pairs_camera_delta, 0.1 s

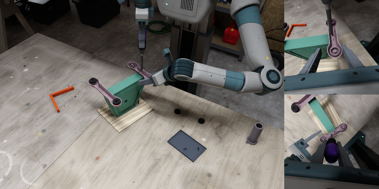R -1 -223 1106, -1 72 70, 1 -70 72, 33. L 27 -71 1191, -49 9 87, 75 -46 47, 68. Base. Camera 976, 0 -72 -70

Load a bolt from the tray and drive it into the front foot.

R: position x=+4 y=+11 z=+12 rotation rx=+0.0 ry=+0.0 rz=+0.1 grip=-10 | base forward=+0 left=+0 turn_left=+0.0
